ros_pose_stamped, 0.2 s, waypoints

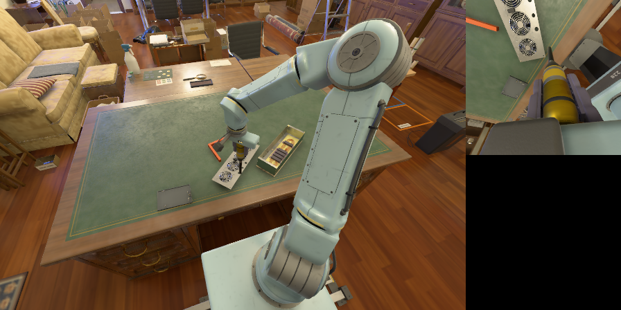R 461 4 1002, -1 -2 -100, -73 -68 2, 32. Base. Camera 13 162 1526, 62 -20 -76, -30 -95 0
pose: {position: {x: 0.4608, y: 0.0037, z: 1.0023}, orientation: {x: 0.917, y: -0.399, z: 0.001, w: 0.011}}
gripper: {position: 0.0325}
base: {forward: 0.0000, left: 0.0000, turn_left: 0.000}

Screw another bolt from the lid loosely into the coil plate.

pose: {position: {x: 0.4726, y: -0.0466, z: 1.0074}, orientation: {x: 0.917, y: -0.399, z: 0.001, w: 0.011}}
gripper: {position: 0.0001}
base: {forward: 0.0000, left: -0.0001, turn_left: 0.000}
